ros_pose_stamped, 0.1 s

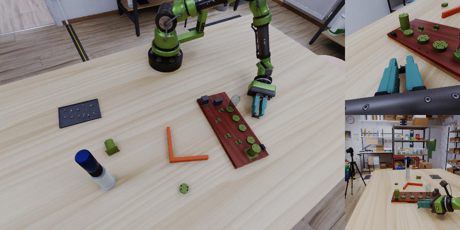R 470 156 34, 66 -69 -31, -72 -69 0, 17. Camera 622 -380 588, -45 34 -83, 52 85 7
pose: {position: {x: 0.4700, y: 0.1563, z: 0.0341}, orientation: {x: 0.742, y: -0.319, z: 0.542, w: 0.232}}
gripper: {position: 0.0169}

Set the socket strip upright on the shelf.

pose: {position: {x: 0.4701, y: 0.1581, z: 0.0323}, orientation: {x: 0.743, y: -0.317, z: 0.542, w: 0.232}}
gripper: {position: 0.0004}
